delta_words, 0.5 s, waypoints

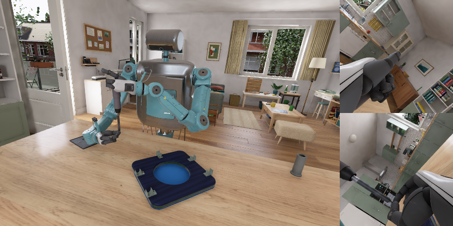R -204 340 702, 96 -29 3, 4 0 -100, 0, tips 18 40 106, 19 52 108, 6 44 67. L -277 107 729, -92 -4 39, 39 3 92, 0, tips 65 -95 80, 22 -33 65, 5 -30 61. Base. Camera 497, 2 30 95, 100 -7 0

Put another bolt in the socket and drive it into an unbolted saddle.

R up 1 away 1t500502499i501498498m500500500 L right 2 away 6 cw 6t498499500i500498496m500495496 B500500500
